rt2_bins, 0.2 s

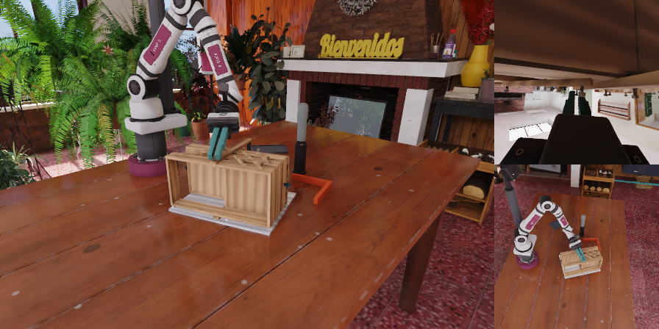R 434 -52 172, 57 -71 -41, 79 61 4, 6. Camera 954 -446 395, -67 65 -36, 69 72 -1

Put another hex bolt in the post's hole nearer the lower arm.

0 128 128 128 128 128 128 188
